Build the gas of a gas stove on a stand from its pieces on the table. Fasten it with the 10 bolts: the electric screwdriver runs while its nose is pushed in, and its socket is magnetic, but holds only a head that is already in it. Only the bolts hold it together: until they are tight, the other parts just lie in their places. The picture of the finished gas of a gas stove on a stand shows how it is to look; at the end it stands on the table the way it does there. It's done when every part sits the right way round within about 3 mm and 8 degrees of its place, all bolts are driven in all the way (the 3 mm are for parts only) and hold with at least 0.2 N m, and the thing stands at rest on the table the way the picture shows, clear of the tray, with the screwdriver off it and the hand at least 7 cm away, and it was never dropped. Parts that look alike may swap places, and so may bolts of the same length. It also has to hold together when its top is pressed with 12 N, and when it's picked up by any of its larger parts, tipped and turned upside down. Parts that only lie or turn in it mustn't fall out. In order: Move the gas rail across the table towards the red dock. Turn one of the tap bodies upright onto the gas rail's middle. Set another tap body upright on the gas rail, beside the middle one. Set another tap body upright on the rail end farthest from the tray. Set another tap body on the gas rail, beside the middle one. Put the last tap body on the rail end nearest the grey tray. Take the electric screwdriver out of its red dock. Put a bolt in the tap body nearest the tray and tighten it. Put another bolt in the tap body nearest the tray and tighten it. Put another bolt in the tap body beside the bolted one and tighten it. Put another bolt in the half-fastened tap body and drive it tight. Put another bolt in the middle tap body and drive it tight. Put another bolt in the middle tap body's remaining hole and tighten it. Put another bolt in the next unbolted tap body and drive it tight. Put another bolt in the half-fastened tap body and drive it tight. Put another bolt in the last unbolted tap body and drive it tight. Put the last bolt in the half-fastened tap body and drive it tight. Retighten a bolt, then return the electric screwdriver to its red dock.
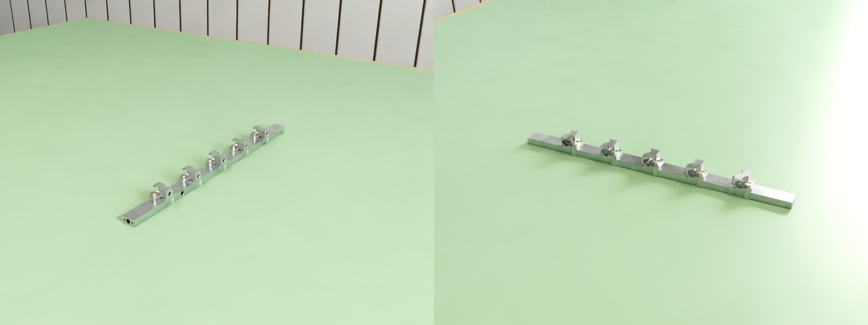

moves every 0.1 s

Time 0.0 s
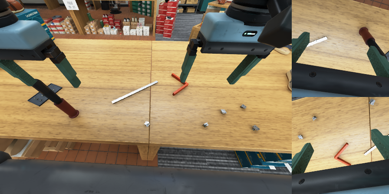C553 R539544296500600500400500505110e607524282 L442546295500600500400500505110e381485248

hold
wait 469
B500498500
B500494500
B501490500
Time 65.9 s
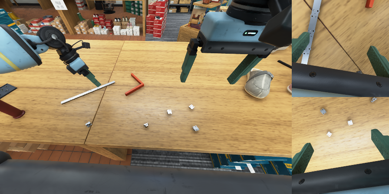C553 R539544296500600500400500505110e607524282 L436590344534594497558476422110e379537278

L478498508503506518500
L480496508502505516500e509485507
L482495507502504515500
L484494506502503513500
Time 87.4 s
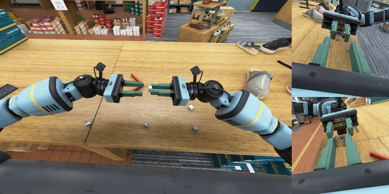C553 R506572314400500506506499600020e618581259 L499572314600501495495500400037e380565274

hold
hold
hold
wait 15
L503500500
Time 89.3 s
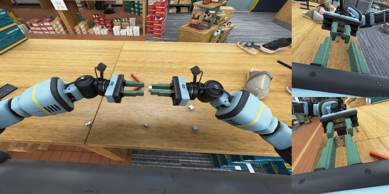C553 R506572314400500506506499600020e618581259 L499571314600500495495500400034e380566274

L508501499500501500500
L511501499
L510501500
L508500500
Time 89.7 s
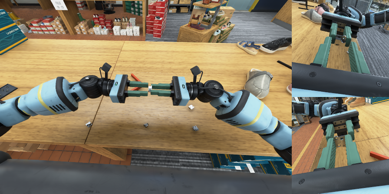C553 R506572314400500506506499600020e618581259 L503572314600500494494500400034e383566276

L507500499
L504500499
hold
hold
L500500500500500500466
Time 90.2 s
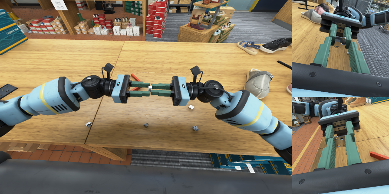C553 R506571314400500506506499600020e618581259 L505572314600500495495500400034e384567277

hold
hold
hold
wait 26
R500500501500500500515
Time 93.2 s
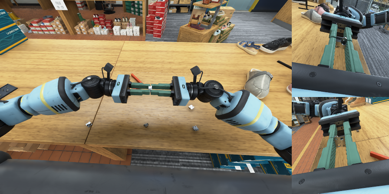C553 R506571314400500506506499600020e618581259 L505572314600500495495500400019e384567277

hold
hold
hold
R500500499
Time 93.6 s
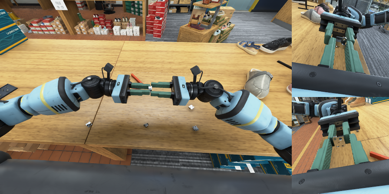C553 R506572314400500506506499600035e618581259 L505572313600500494494500400019e384567277

R507500499501500499500
R517501499502500496500
R526503499505500487500e523472496
R532506498509499478500
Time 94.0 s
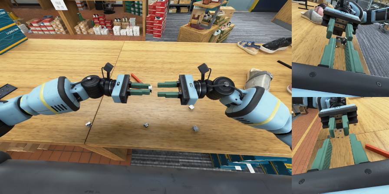C553 R514572313401513506505492600035e623575258 L505571313600500495495500400019e384566277

R536511499510497473500 L493502502500500503500
R538516500511496470500 L483504504501500506500e489483497
R537520502510494470500 L471508507501500510500
R537523505510493470500 L460511510500500513500
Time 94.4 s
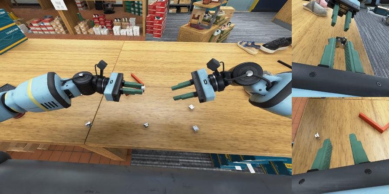C553 R530579314415553505491477597035e631559256 L496574316599512495495500400019e379560275

R536524507509492470500 L453512513500500515500
R536524507508491471500 L451511513501501516500
R536524507507490471500e495483511 L450511512501501517500e484473486
R535525507506489470500 L449512511501500517500
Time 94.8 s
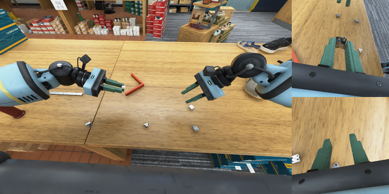C553 R546590317446584503467475591035e631551259 L474579321594535495494500400019e371549269

R533525507505488470500 L449511510501500517500
R531526505503487471500 L450511509501500517500
R526527503502487472500 L449511510501500517500
R518528501501488474500 L449513511500500516500e495488492
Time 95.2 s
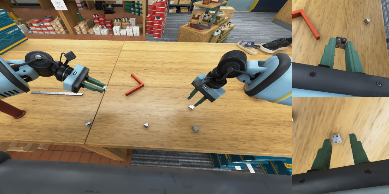C553 R558600319480598501445488582035e626548266 L454583325584555495495500400019e366543263

R509525500500491481500 L448512512500500516500
R503519500500495489500 L448511513501500517500
R501512499 L450510512501500517500
L451508511501500517500
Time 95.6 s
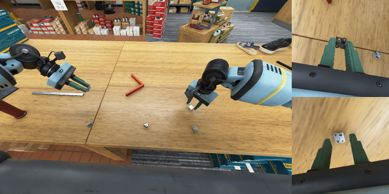C553 R561610319500600500436499577035e621550271 L428590331566575496495499400019e365541261

R499501500500500500500 L450509511501500517500
L448510511501500517500e501493502
L448511512501500516500
L448511513501500516500
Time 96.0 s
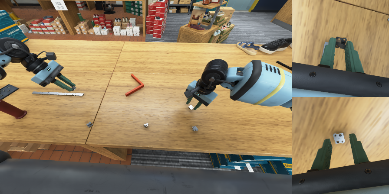C553 R561610319500600500436500577035e621550271 L405594336545589497495499400019e365539262

L448511514501501517500
L448510514501501517500
L448511513502500517500e506495509
Re501501501 L448514512502500518500
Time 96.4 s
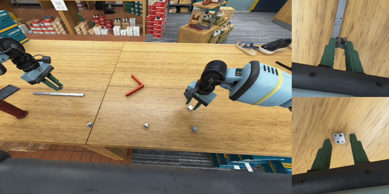C553 R561612320500600501436499577035e621552271 L382600342522598499495500400019e368540265

R500500500 L455520511502500518500e506500509
L465527508501500517500
L481521507502501512500
L494522501500501507500
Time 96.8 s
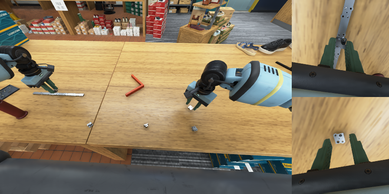C553 R561612319500600500436500577035e621551271 L369610344501600500495500400019e370540269

L501512501
hold
hold
hold
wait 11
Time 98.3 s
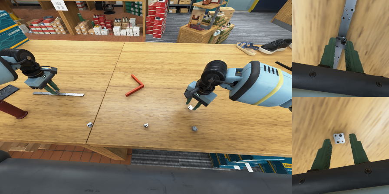C553 R561611319500600500436500577035e621551271 L369612344500600499495499400019e370541269

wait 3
L500501500
L500502500
L500504499501500500500
L500504499
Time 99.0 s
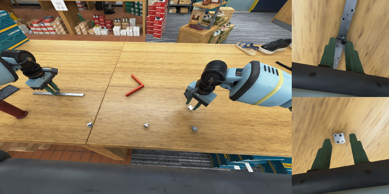C553 R561611319500600500436500577035e621551271 L369613344500600500495500400019e370541269

hold
L500502500
L500503501
hold
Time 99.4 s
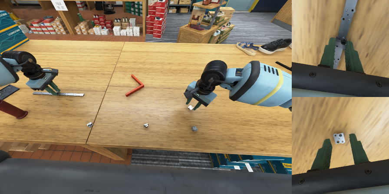C553 R561611319500600500436500577035e621551271 L369614344500600500495500400019e370542269

L500502500
hold
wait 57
R501502500
R501507499
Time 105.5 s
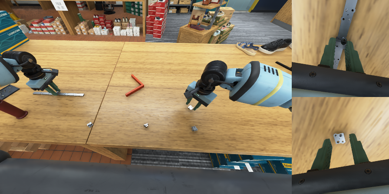C553 R561612319500600500436499577035e621551271 L369614344500600500495500400019e370542269

R501510499
R501509499
R500505500
R500502500
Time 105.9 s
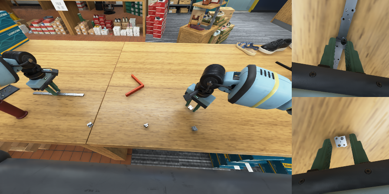C553 R561615319500600500436500577035e621553271 L369614344500600500495500400019e370542269

hold
R500500500500500500466
hold
hold
hold
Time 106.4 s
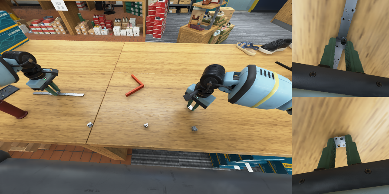C553 R561615319500600500436500577019e621553271 L369614344500600500495500400019e370542269

hold
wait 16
R499496501500500501500 L500501500500500499515
R499487500500501503500 L500501500500500499511
R497476500500505509500 L500496500
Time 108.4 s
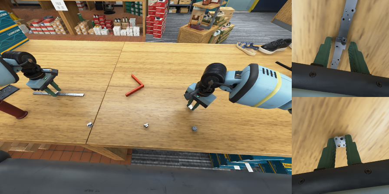C553 R561613319498600500437498578019e622552270 L369614344500600500495500400033e370542269

R493467500499509519500 L501487500500500499500
R487465499498512526500 L508479498500500495500
R478468497498513529500 L522474494499500488500
R469472496497512529500 L535475492499500484500
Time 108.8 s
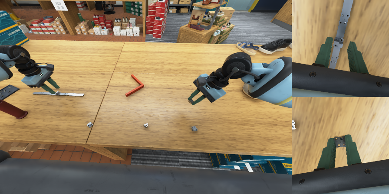C553 R556600319469595501451483586019e629551262 L372608343506600500495501400030e369540267

R464475495495512529500 L544481490499500482500
R461476495493511530500e505509491 L549486488499500482500
R459477494492510530500 L550488488499500483500
R459478494492509530500 L551488489499500483504e496500494
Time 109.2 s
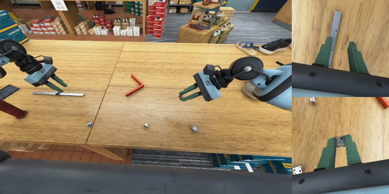C553 R538587316428569503480475595019e631555258 L394599338534594499495501400030e366540263

R459479495491508530500 L551487489499500482500
R459479495490507530500 L552487488499500482500
R459479495489506530500 L552489487498500482497
R461481497489504529500 L551489486498500482500
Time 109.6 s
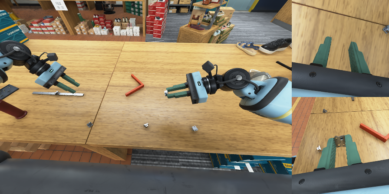C553 R520577314405532505501486599019e628566258 L417593333557582497495500400033e365541260

R463485498489502527500 L552488487499500483500e499503498
R469491500491502521500 L552487487499500483500
R477496501495501513500 L551487488499500482500
R486499500498500506500 L550488488499500482500
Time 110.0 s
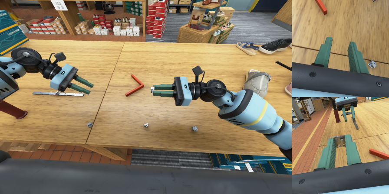C553 R507573314400502506506499600019e619580259 L439587327576565496495500400031e364543260

R494500500 L550487487499500483500
R498500500 L551487486499500483505e504507505
R500500500500500500500 L550488485499500483500
L549489485499500483500
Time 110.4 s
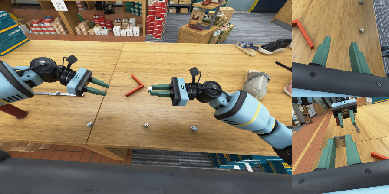C553 R505573314400500506506500600019e617582260 L461583322590543495495500400036e366548263

L549489487499500482497
L549487489500500482500
L548487489500499483500e514521514
L546488489499500484500
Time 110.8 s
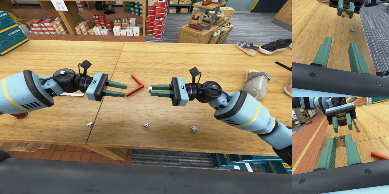C553 R506573314400500506506500600019e617582260 L483577316598519495495500400033e372556268

L543491491499500485500
L536494495499500488500
L525498498500500493504
L514500500500499497500
